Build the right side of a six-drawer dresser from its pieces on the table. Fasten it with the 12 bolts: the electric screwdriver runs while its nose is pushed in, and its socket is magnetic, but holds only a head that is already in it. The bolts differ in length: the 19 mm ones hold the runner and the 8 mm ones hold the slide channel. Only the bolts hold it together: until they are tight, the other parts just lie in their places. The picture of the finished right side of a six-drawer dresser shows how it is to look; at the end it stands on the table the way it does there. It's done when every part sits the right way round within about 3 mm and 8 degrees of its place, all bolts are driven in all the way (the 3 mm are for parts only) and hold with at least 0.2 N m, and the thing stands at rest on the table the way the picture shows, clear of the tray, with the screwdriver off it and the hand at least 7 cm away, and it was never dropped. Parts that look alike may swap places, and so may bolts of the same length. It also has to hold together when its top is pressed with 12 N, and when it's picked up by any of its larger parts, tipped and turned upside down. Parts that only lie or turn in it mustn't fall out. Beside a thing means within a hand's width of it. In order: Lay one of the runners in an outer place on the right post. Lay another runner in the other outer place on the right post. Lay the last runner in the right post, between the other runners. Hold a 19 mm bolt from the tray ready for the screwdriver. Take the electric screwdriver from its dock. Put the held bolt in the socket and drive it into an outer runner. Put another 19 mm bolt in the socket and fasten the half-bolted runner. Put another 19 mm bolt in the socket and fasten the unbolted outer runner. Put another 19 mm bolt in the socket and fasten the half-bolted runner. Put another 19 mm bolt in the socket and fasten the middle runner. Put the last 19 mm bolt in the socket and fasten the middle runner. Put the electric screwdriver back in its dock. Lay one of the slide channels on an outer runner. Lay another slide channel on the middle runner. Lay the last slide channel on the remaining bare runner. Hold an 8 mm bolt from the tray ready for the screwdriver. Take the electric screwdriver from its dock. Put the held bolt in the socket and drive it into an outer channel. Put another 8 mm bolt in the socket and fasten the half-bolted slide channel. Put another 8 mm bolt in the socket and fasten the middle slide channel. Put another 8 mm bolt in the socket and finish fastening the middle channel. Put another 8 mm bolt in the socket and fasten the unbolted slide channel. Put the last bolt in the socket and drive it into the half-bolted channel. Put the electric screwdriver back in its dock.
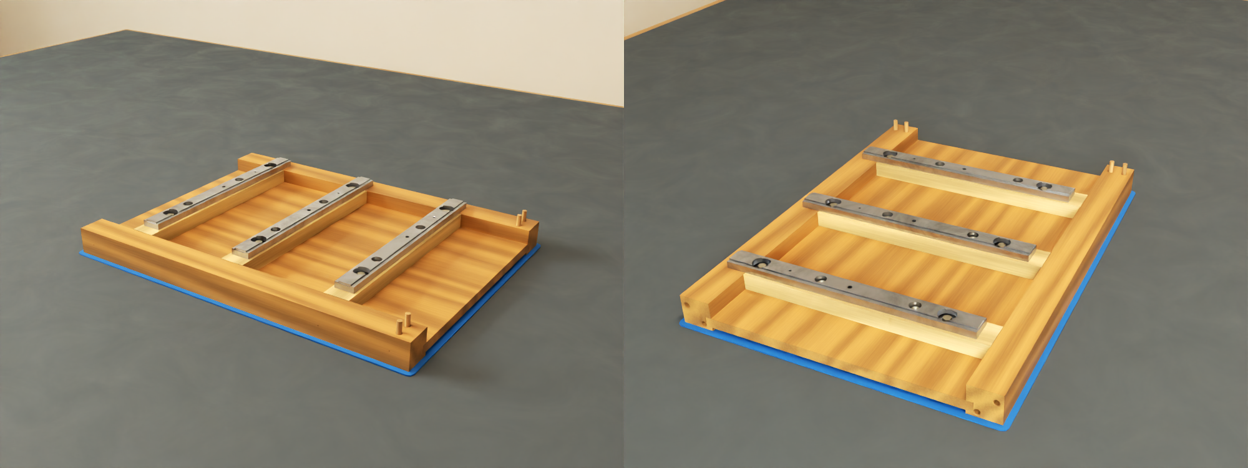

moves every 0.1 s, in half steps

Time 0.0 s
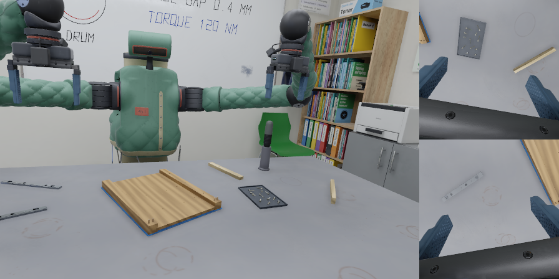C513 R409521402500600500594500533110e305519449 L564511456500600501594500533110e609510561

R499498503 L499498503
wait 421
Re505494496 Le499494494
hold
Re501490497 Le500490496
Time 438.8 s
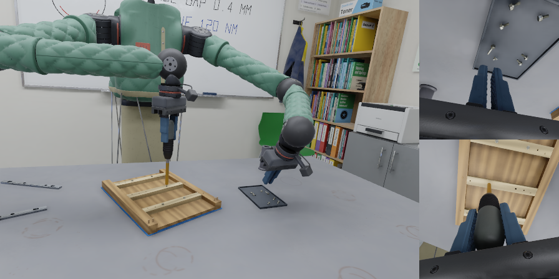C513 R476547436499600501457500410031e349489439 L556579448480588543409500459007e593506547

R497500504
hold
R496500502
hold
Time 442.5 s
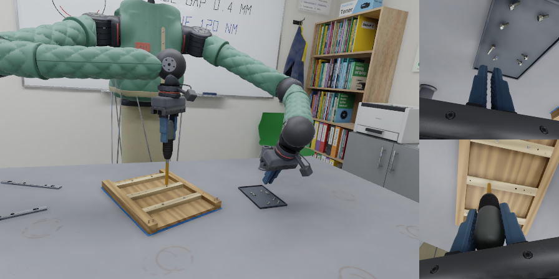C513 R475547436500600500457500410031e349494440 L556579449480588543409500459007e593506547

R498498501
R499498503
hold
hold
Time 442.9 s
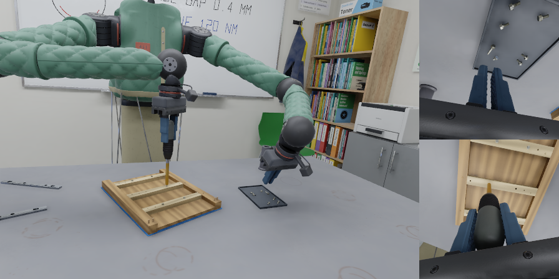C513 R476547436499600500457500410031e349494440 L556579449480588543409500459007e593506547

hold
hold
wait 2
Re508516503
hold
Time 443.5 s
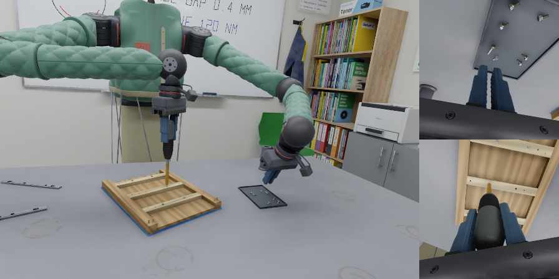C513 R476547436500600500457500410031e349495440 L556579449480588543409500459007e593506547

hold
hold
R496496502
hold
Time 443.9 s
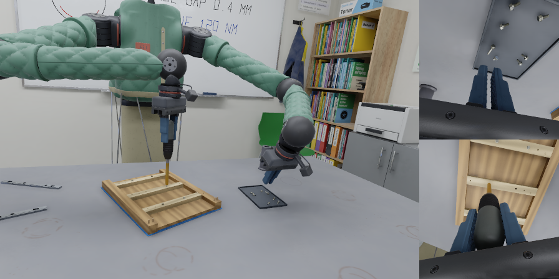C513 R475547436500600500457500410031e349495440 L556579448480588543409500459007e593506547

R498498501
hold
hold
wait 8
R495498503
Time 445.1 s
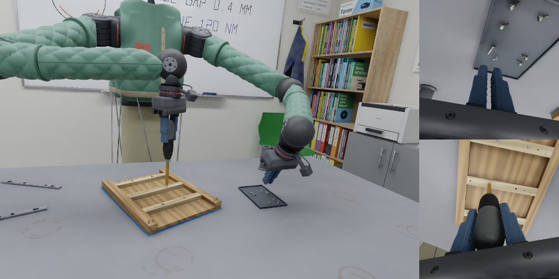C513 R476547436499600500457500410031e349495440 L556579449480588543409500459007e593506547

hold
R495496504
R497498504
R499498503
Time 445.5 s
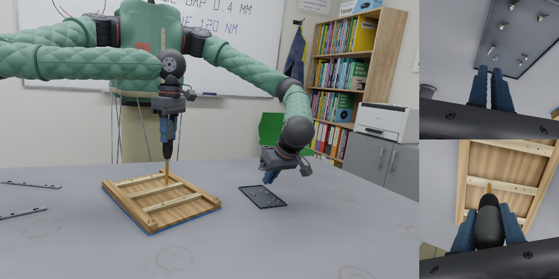C513 R475547437500600500457500410031e349495440 L556579448480588543409500459007e593506547

R501498502
R500498500
R496498497
R496498500
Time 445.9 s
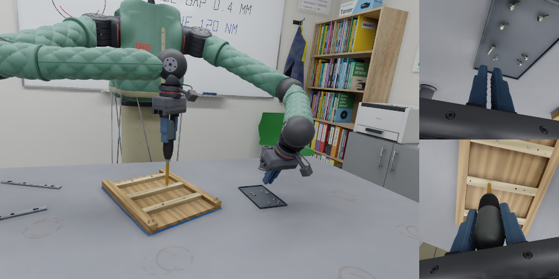C513 R476547436499600501457500410031e349495440 L556579449480588543409500459007e593506547

hold
hold
hold
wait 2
Re511514504
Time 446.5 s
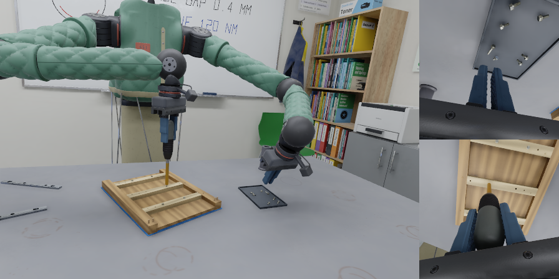C513 R475547436500600500457500410031e349495440 L556579449480588543409500459007e593506547

hold
hold
hold
hold
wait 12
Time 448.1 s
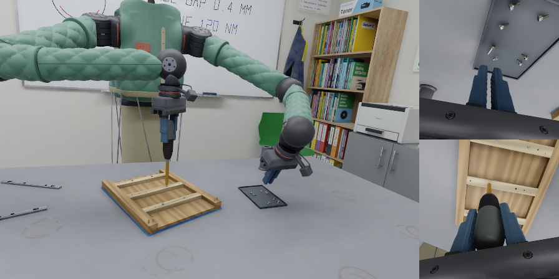C513 R475547436500600500457500410031e349497441 L556579449480588543409500459007e593506547

R497496504
R495498504
hold
hold
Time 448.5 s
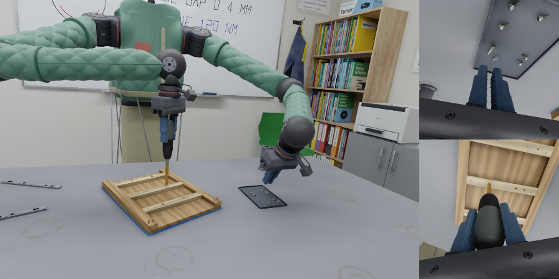C513 R475547437500600500457500410031e349496441 L556579449480588543409500459007e593506547

R497498499
hold
R500498500
R500498504
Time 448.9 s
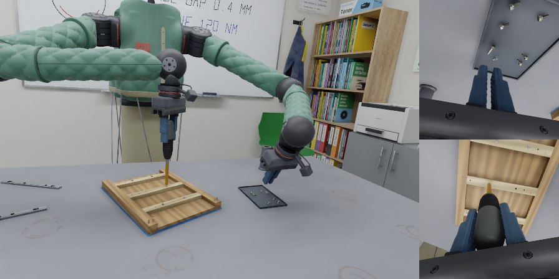C513 R475547436499600501457500410031e349497441 L556579449480588543409500459007e593506547

hold
R496498502
hold
hold
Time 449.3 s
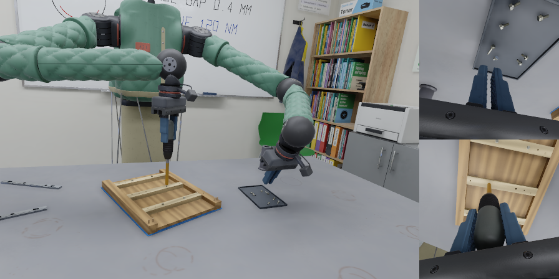C513 R475547436500600500457500410031e349497441 L556579449480588543409500459007e593506547

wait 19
R498502501
R498504501
R496506502
hold
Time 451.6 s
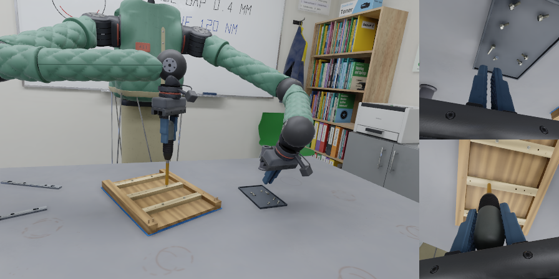C513 R475548436500600500457500410031e349497441 L556579449480588543409500459007e593506547

hold
hold
hold
hold
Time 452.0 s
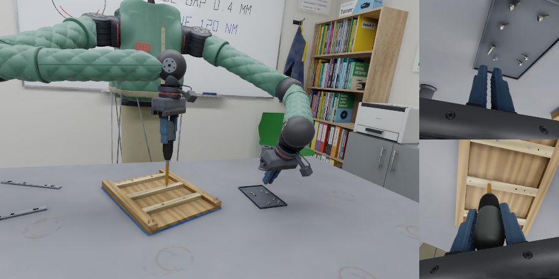C513 R475548436500600501457500410031e349497441 L556579449480588543409500459007e593506547

Re511516504
R496506502
hold
hold
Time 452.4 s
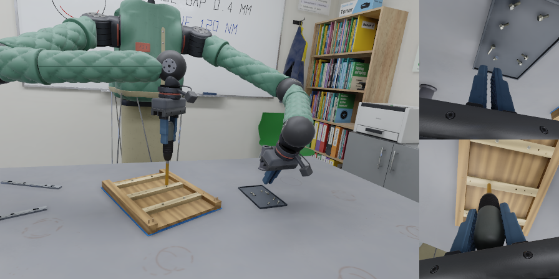C513 R475548436500600500457500410031e349498441 L556579449480588543409500459007e593506547

R498504501
R498506501
hold
hold
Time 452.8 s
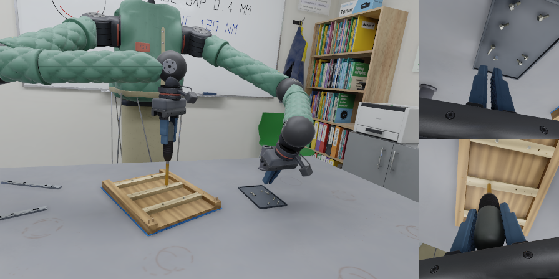C513 R476549436500600501457500410031e349498441 L556579449480588543409500459007e593506547

R496506502
hold
hold
R496506502
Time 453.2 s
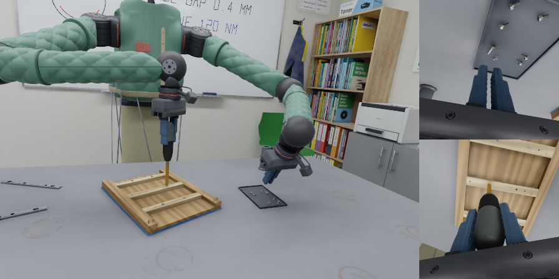C513 R475549436500600500457500410031e349499441 L556579449480588543409500459007e593506547

hold
hold
hold
R496506502
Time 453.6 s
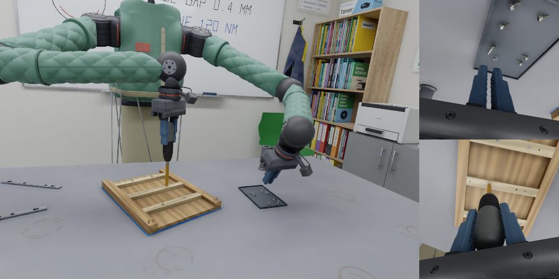C513 R475549436500600500457500410031e349499441 L556579449480588543409500459007e593506547

hold
R496506502
hold
hold
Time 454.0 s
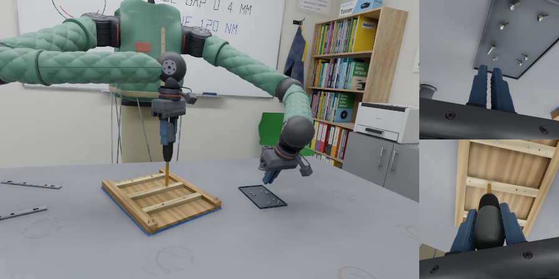C513 R475549436500600500457500410031e349499442 L556579449480588543409500459007e593506547

R498508501
hold
hold
R496506502
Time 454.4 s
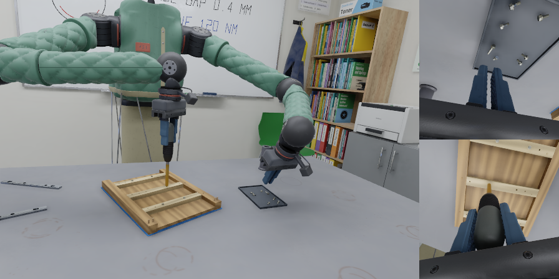C513 R476549436499600500457500410031e350499441 L556579449480588543409500459007e593506547

hold
R496506502
hold
R496506502
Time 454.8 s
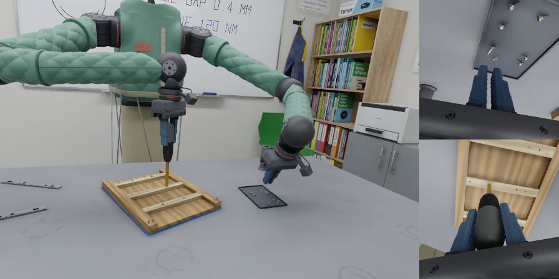C513 R476550436500600500457500410031e349499442 L556579449480588543409500459007e593506547

hold
R496506502
hold
R496508502
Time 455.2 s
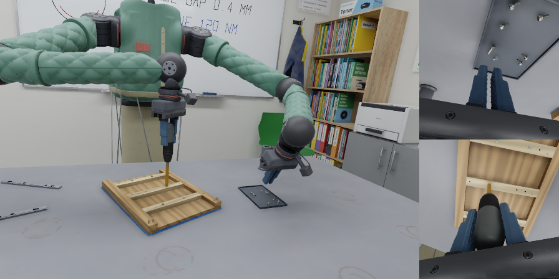C513 R475550436500600500457500410031e349499442 L556579449480588543409500459007e593506547

hold
hold
hold
hold
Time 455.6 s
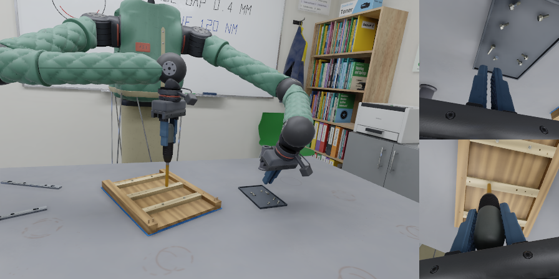C513 R475550436500600500457500410031e349499442 L556579449480588543409500459007e593506547

hold
hold
hold
hold
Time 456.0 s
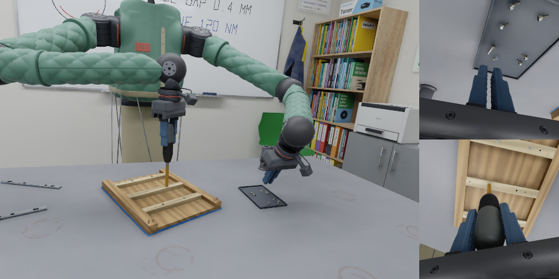C513 R475550436500600500458500409031e349499442 L556579449480588543409500459007e593506547

hold
R496508502
hold
hold
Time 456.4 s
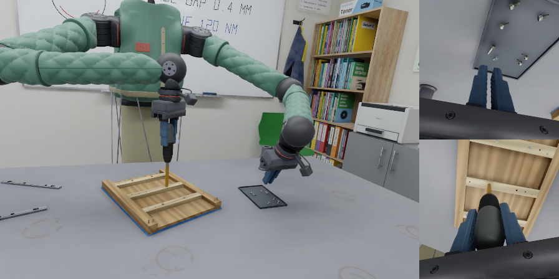C513 R475550436500600500457500410031e349499442 L556579449480588543409500459007e593506547

hold
hold
hold
hold
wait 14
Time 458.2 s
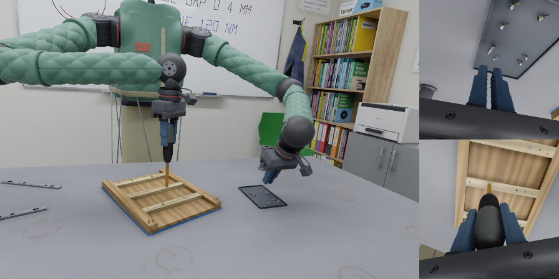C513 R476550436500600500457500410031e349499442 L556579449480588543409500459007e593506547

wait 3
L498506501500500500506
L499522503500498500500
L499534503e483514484
L498530501500498500496
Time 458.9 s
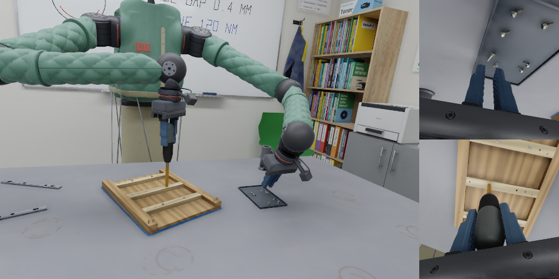C513 R475550436500600500457500410031e349499442 L556584449480588543409500458013e592507547

L497520499
L499516503
L499508503499500498506
L498502501
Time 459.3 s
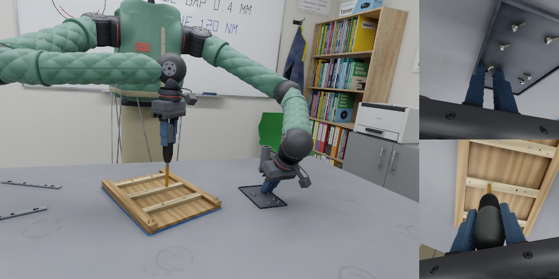C513 R475550436500600500457500410031e349499442 L556588449480588543409500458013e591509546

hold
hold
hold
hold
